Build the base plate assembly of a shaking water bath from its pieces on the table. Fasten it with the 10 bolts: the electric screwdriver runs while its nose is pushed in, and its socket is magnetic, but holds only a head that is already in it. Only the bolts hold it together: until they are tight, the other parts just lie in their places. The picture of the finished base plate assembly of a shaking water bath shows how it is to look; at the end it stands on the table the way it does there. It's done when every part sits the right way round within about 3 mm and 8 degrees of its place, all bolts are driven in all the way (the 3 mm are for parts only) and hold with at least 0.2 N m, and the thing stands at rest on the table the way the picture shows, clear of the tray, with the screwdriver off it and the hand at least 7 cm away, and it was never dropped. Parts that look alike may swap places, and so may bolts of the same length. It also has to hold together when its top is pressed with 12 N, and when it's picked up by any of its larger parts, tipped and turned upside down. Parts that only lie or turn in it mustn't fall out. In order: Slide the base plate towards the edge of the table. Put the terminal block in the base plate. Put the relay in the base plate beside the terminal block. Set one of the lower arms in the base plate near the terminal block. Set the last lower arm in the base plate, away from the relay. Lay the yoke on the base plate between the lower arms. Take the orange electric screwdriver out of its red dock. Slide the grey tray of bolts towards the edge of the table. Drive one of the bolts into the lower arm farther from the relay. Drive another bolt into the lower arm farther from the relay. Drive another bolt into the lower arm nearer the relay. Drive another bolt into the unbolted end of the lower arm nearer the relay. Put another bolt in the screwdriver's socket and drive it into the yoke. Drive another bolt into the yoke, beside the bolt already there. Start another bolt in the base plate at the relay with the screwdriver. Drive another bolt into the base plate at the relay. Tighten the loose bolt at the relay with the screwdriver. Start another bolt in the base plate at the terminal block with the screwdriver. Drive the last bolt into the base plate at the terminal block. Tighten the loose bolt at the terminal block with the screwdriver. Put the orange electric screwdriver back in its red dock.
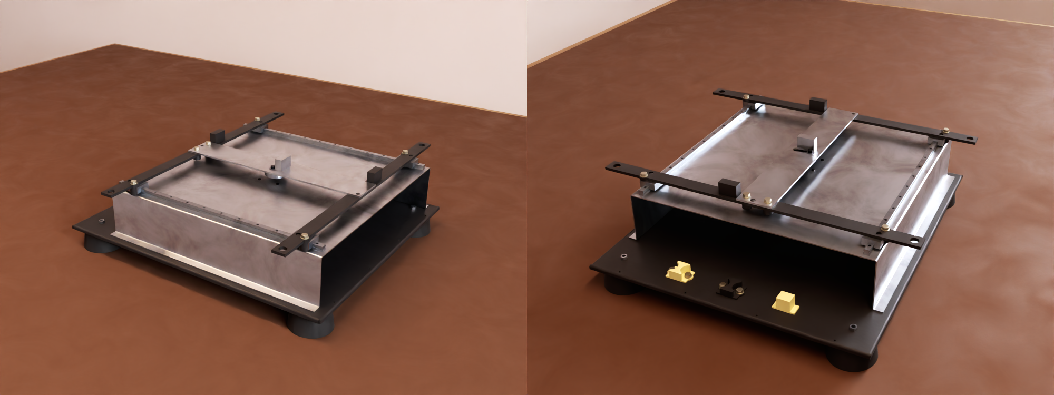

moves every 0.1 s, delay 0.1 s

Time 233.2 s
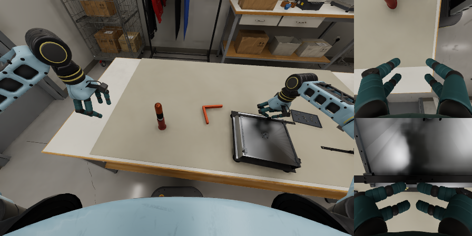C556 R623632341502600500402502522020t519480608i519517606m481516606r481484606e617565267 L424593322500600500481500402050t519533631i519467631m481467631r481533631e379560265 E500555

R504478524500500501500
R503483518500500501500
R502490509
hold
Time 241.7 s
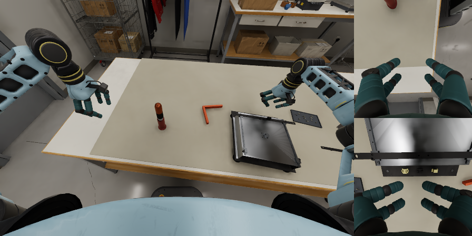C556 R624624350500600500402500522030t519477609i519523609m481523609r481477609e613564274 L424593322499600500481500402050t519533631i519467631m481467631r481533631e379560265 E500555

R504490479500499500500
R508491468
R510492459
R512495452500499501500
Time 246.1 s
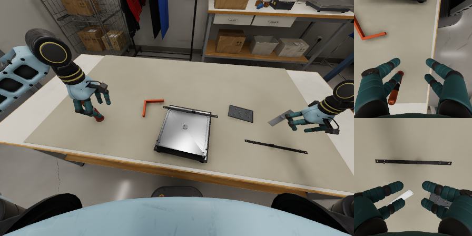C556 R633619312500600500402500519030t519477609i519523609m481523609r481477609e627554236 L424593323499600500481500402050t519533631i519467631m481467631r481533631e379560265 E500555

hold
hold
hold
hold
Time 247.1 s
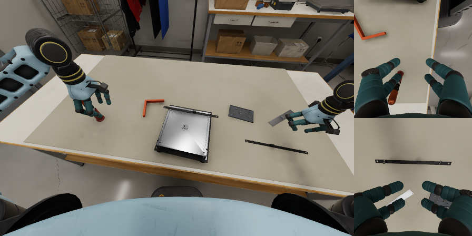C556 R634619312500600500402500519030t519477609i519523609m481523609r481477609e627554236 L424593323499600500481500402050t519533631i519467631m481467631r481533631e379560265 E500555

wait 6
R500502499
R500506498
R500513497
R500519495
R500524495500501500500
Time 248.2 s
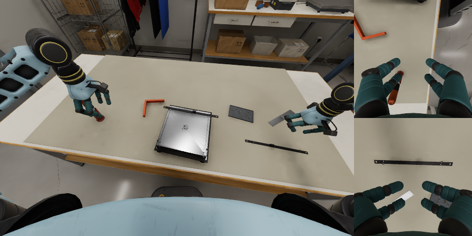C556 R634622312500600500402500519030t519477609i519523609m481523609r481477609e627554236 L424593323499600500481500402050t519533631i519467631m481467631r481533631e379560265 E500555

R500525495
R499521496
R499514497
R499507498500500500500
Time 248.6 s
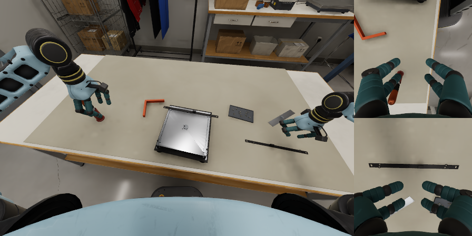C556 R634631310500600500402500520030t519477609i519523609m481523609r481477609e627555237 L424593323499600500481500402050t519533631i519467631m481467631r481533631e379560265 E500555

hold
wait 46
R499500499
R498504499
R496509499
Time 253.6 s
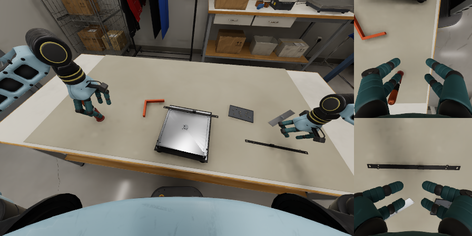C556 R634632310500600500402500520030t519477609i519523609m481523609r481477609e627555237 L424593323499600500481500402050t519533631i519467631m481467631r481533631e379560265 E500555

R493519498500501500500
R490528499
R488534499500502500500
R489537499
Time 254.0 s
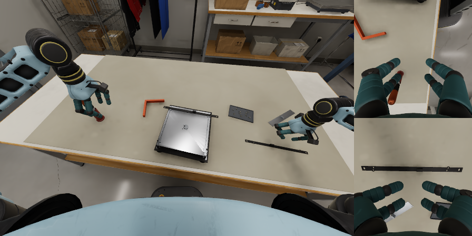C556 R632638310500600500402500521030t519477609i519523609m481523609r481477609e627556239 L424593323499600500481500402050t519533631i519467631m481467631r481533631e379560265 E500555

R489535500
R490532500501501500500
R492526499
R495521499501501500500
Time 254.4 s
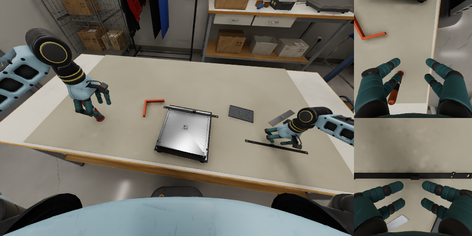C556 R628651310500600499403500522030t519477609i519523609m481523609r481477609e626560242 L424593323499600500481500402050t519533631i519467631m481467631r481533631e379560265 E500555

R498514499
R499509499
R500504499
R500502499
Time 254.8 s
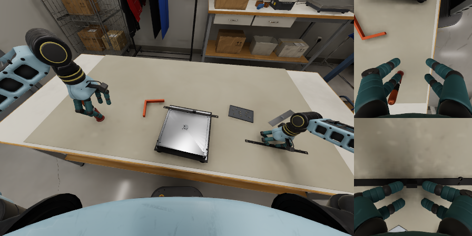C556 R627657310500600500403500523030t519477609i519523609m481523609r481477609e626563244 L424593323499600500481500402050t519533631i519467631m481467631r481533631e379560265 E500555

hold
hold
Rt500505500i500495500m500495500r500505500
hold
Rt500505500i500495500m500495500r500505500
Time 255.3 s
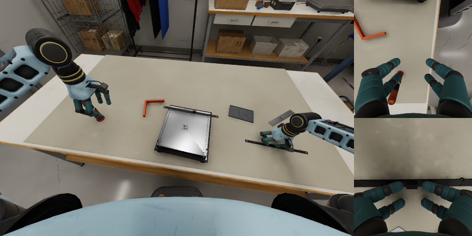C556 R627657310500600500403500523028t519478609i519522609m481522609r481478609e626563245 L424593323499600500481500402050t519533631i519467631m481467631r481533631e379560265 E500555

Rt500505500i500495500m500495500r500505500
Rt500505500i500495500m500495500r500505500
Rt500499500i500495500m500495500r500505500
Rt500498500i500497500m500495500r500505500
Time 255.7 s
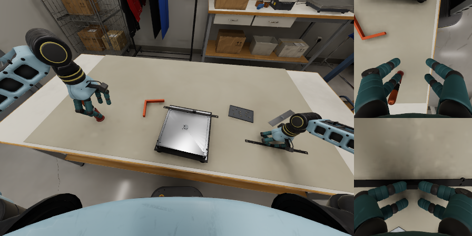C556 R627657310500600500403500523016t519484609i519516609m481516609r481484609e626563245 L424593323499600500481500402050t519533631i519467631m481467631r481533631e379560265 E500555

Ri500501500m500495500r500505500
Rm500495500r500505500
Rm500495500r500505500
Rm500495500r500505500
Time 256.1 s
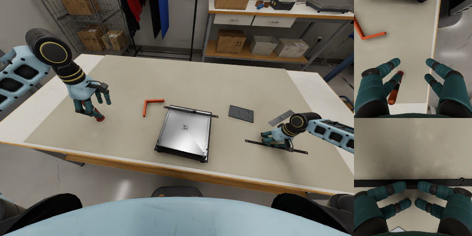C556 R627657310500600500403500523017t519482609i519515609m481510609r481490609e626563245 L424593323500600500481500402050t519533631i519467631m481467631r481533631e379560265 E500555

Ri500499500m500499500r500501500
Rt500504497i500493496m500495496r500504496
Rt500508495i500488493m500491492r500509492
Rt500510494i500486490m500488489r500512489
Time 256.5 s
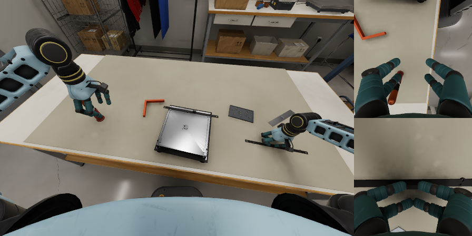C556 R627657310500600500403500523016t519483609i519514609m481507609r481493609e626563245 L424593323499600500481500402050t519533631i519467631m481467631r481533631e379560265 E500555

Rr500511491
Rm500489491
hold
R500499499
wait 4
R500498500
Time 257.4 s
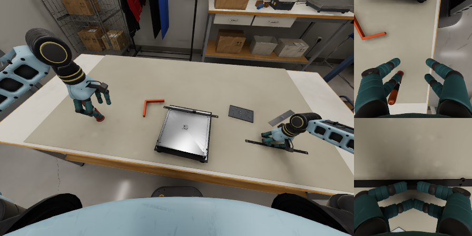C556 R627658310500600500403500523012t519485608i519513608m481505607r481495607e626563245 L424593323499600500481500402050t519533631i519467631m481467631r481533631e379560265 E500555

R500497500
R500493500
R500485499
R501475499
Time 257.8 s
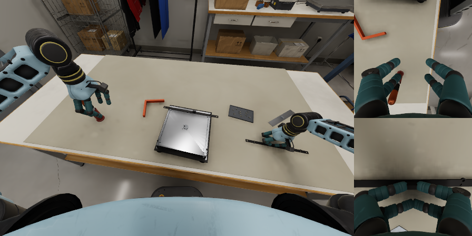C556 R627656310500600500403500523012t519485608i519513608m481505607r481495607e626562244 L424593323499600500481500402050t519533631i519467631m481467631r481533631e379560265 E500555

R500466500
R499465500
R499472500
R500481499
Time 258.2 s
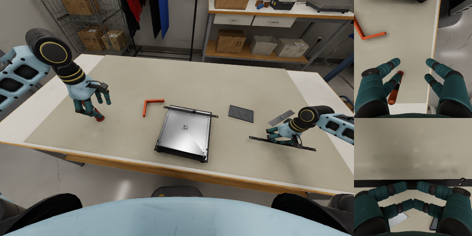C556 R627646311500600501403500523012t519485608i519513608m481505607r481495607e627559241 L424593323499600500481500402050t519533631i519467631m481467631r481533631e379560265 E500555

hold
R500496499
hold
hold
Ri500487491
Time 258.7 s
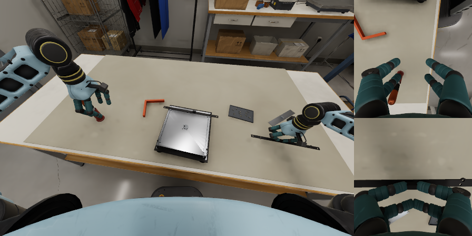C556 R627643311500600500403500523012t519485608i519513608m481505607r481495607e627558240 L424593323499600500481500402050t519533631i519467631m481467631r481533631e379560265 E500555

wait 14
R499498499
R499493499
R499486499
R499477499
R499469499i500487490
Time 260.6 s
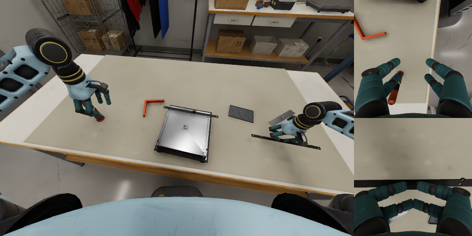C556 R627641310500600500403500523012t519485608i519512608m481505607r481495607e627557239 L424593323499600500481500402050t519533631i519467631m481467631r481533631e379560265 E500555

R498460499500498500500
R495455500500495500500
R486459499499489500500t500508496
R475467499499482500500
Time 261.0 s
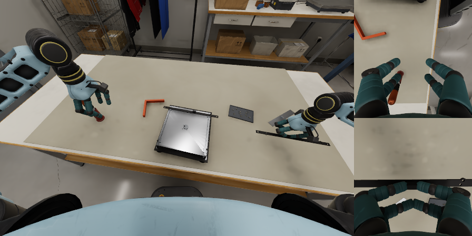C556 R627629311500600501402500521012t519485608i519512608m481505607r481495607e627554236 L424593323499600500481500402050t519533631i519467631m481467631r481533631e379560265 E500555

R465479499499475500500
R458488500500469500500t500508495
R452495500500465501500
R448499500500462501500
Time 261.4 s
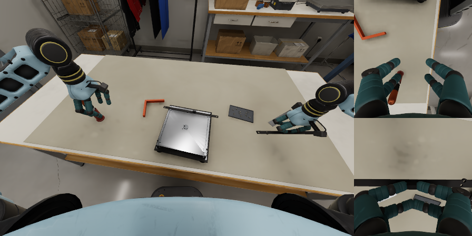C556 R615620311500600500401501490012t519484608i519512608m481505607r481495607e627554236 L424593323499600500481500402050t519533631i519467631m481467631r481533631e379560265 E500555

R448500499499462501500
R450499499499463500500
R450498499500463500500
R448498500500462501500
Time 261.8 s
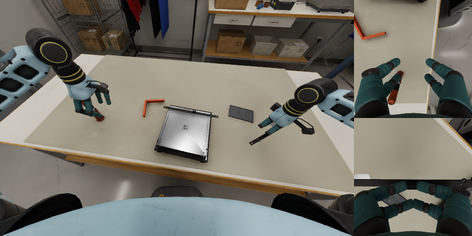C556 R599620311500600500412500452012t519484608i519512608m481505607r481495607e627556241 L424593323499600500481500402050t519533631i519467631m481467631r481533631e379560265 E500555

R446499500500461501500e494510529
R445500501500461501500
R447499500500462500500i500488491
R449499499500462500500
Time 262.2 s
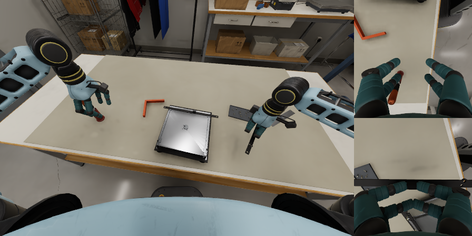C556 R581620312500600500444500417012t519484608i519512608m481505607r481495607e625560250 L424593323499600500481500402050t519533631i519467631m481467631r481533631e379560265 E500555

R450498499500462500500t500509494
R450499499500462501500
R449499499500461501500
R449499497500461501500e477509536
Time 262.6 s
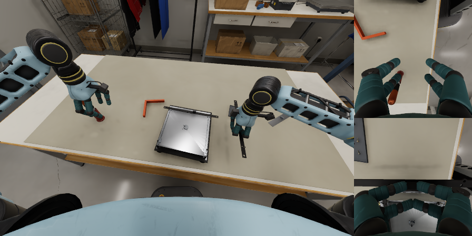C556 R563620312501600499487499401012t519484608i519512608m481505607r481495607e620565262 L424594322499600500481500402050t519533631i519467631m481467631r481533631e379560265 E500555

R451499493500462500500
R453499488500463500500
R454500482500463501500
R454500479500462501500
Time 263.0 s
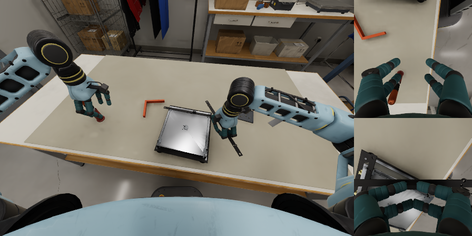C556 R546620311501600499533499406012t519484608i519512608m481505607r481495607e612568274 L424594322499600500481500402050t519533631i519467631m481467631r481533631e379560264 E500555

R455499477500462501500
R457498476500463501500
R457498475500463501500
R457499475500463501500e466502525
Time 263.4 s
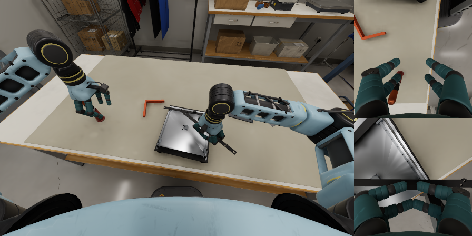C556 R530620304501600499571499430012t519484608i519512608m481505607r481495607e602571283 L425594322499600500481500402050t519533631i519467631m481467631r481533631e379560265 E500555

R460503478500466501500
R467507482500472500500
R477510487500480500500
R487511490500487501500
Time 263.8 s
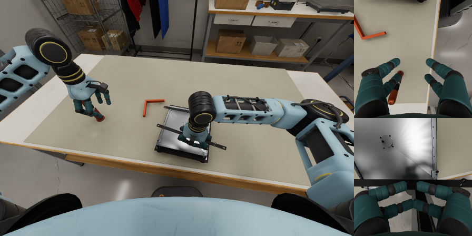C556 R516620296501600500594499465011t519485608i519512608m481505607r481495607e591572291 L425593322500600500481500402050t519533631i519467631m481467631r481533631e380560265 E500555

R495511494
R499510496
hold
hold
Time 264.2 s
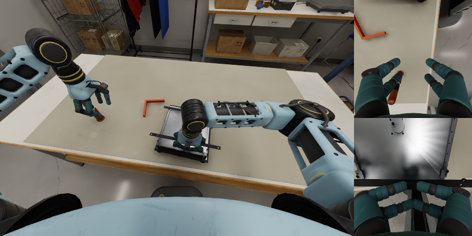C556 R512624294501600500597499476011t519485608i519512608m481505607r481495607e588574292 L425593322500600500481500402050t519533631i519467631m481467631r481533631e379560265 E500555

hold
hold
hold
R501500499
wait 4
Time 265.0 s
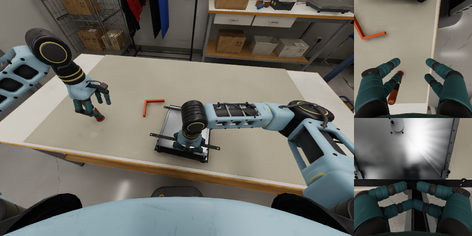C556 R512625294501600500597499476011t519485608i519512608m481505607r481495607e588574292 L425593322500600500481500402050t519533631i519467631m481467631r481533631e379560265 E500555

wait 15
R501501499
R501506498501500501500
R501512498501500502500
R501518498501499503500
R500520498501500503500
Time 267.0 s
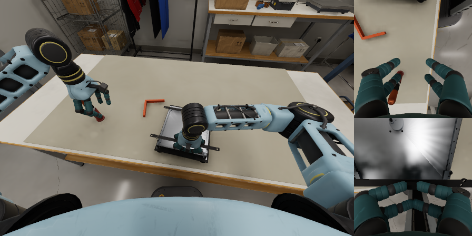C556 R512629294499600500597501476011t519485608i519512608m481505607r481495607e589576291 L425593322500600500481500402050t519533631i519467631m481467631r481533631e380560265 E500555

R500518498501500502500i500488492
R500513498
R500509499
R500506500i500488491
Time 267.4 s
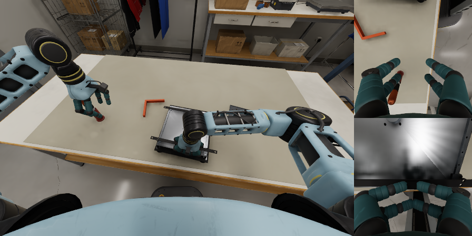C556 R511634293497600501597503476012t519485608i519512608m481505607r481495607e589578290 L425593322500600500481500402050t519533631i519467631m481467631r481533631e379560265 E500555

R501504500
R501502499
R501502499
hold
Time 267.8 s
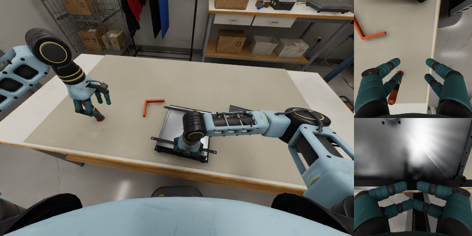C556 R511636294497600501597503476012t519485608i519512608m481505607r481495607e589578290 L425593322500600500481500402050t519533631i519467631m481467631r481533631e379560265 E500555

R501501499
R502501499
R503501499
Ri500488492
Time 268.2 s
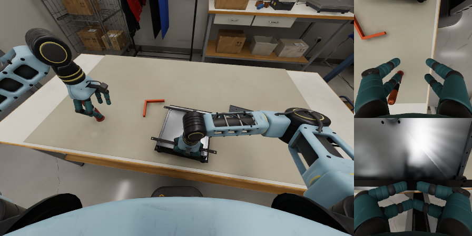C556 R512636294497600501597503476011t519485608i519512608m481505607r481495607e590578290 L425593322500600500481500402050t519533631i519467631m481467631r481533631e380560265 E500555

hold
R501501498
R499501498
R499500497
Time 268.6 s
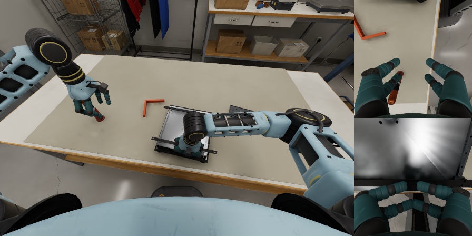C556 R512636293497600501597503476011t519485608i519512608m481505607r481495607e590578289 L425593322500600500481500402050t519533631i519467631m481467631r481533631e379560265 E500555

R498500496
hold
hold
R499501499
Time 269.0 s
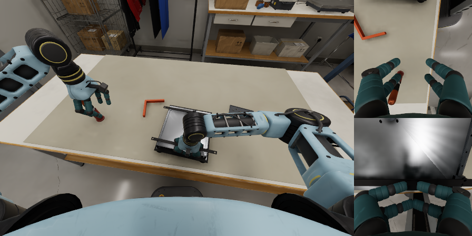C556 R511636293497600501597503476011t519485608i519512608m481505607r481495607e589579289 L424593322500600500481500402050t519533631i519467631m481467631r481533631e379560264 E500555

R500501501
R500501502
R500501503
hold
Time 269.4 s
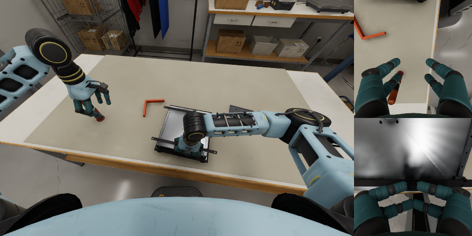C556 R512636294497600501597503476011t519485608i519512608m481505607r481495607e590579290 L424593322500600500481500402050t519533631i519467631m481467631r481533631e379560265 E500555

R500501501
R499501499
R499501498
R498502497
R499501498
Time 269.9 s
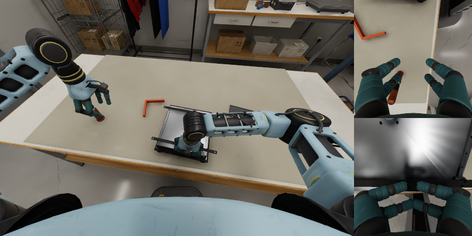C556 R512636294497600501597503476011t519485608i519512608m481505607r481495607e590579290 L424593323500600500481500402050t519533631i519467631m481467631r481533631e379560265 E500555

Rt500504497i500494496m500494496r500506496
R499501499t500500501i500500501m500499500r500499500
Rt500498500i500502500m500502500r500498500
Rt500496500i500504500m500504499r500496499
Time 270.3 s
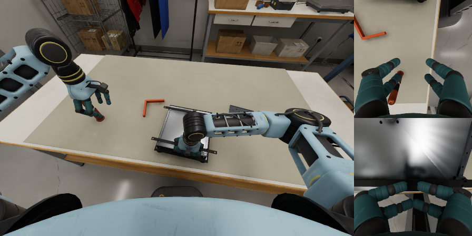C556 R512636294497600501597503476013t519484608i519514608m481506608r481493608e589579290 L425593322500600500481500402050t519533631i519467631m481467631r481533631e379560265 E500555

Rt500491501i500509501m500515500r500486500
Rt500490502i500511502m500515501r500486501
Rt500490502i500511502
Rt500492502i500510502m500507501r500494501
